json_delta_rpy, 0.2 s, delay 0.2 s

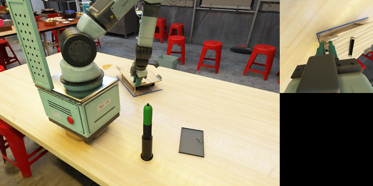R 348 -46 87, 20 32 -93, 50 78 37, 18. Camera -430 -567 579, 72 46 -51, 54 -84 -1

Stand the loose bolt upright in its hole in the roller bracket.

{"arm": {"position": {"x": 0.0, "y": 0.0, "z": -1.0}}}
